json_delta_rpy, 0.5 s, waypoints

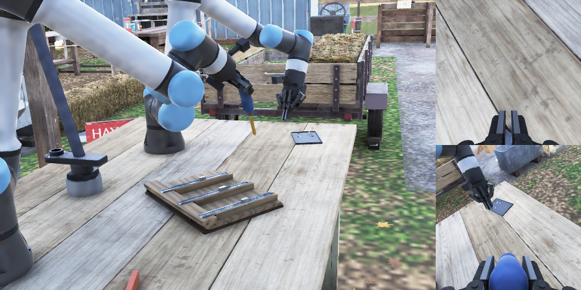R 437 167 282, 25 79 -56, 81 -49 -32, 31. L 487 543 115, -13 -42 -90, -83 54 -14, 6. Camera 804 -1100 524, -32 90 -30, 95 32 -5

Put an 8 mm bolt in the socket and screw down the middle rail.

{"right": {"position": {"x": -18.0, "y": -104.0, "z": 19.4}, "rotation": {"roll": -19.4, "pitch": -0.3, "yaw": -0.3}, "grip": 0.00}, "left": {"position": {"x": 31.6, "y": 111.3, "z": -30.7}, "rotation": {"roll": 18.8, "pitch": -7.3, "yaw": -29.8}, "grip": 0.09}}
